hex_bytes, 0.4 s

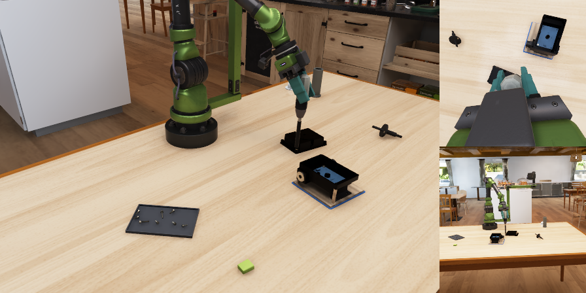R 239 368 971, 45 85 -27, -51 0 -86, 35. Camera 553, 0 48 88, 100 0 0

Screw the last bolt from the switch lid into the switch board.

7F7808819800800800FEE
